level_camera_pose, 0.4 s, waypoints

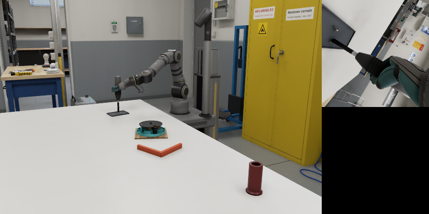R -290 308 1728, -85 34 41, -44 0 -90, 0, tips 14 38 101, 17 43 102, 4 33 100. Base. Camera 448, 0 23 97, 100 1 0
R427577682415534541456500410000t500500500i500500500m500500500 B500500500

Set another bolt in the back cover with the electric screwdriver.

R432577684412534532466500406000t505528483i499478487m500498498
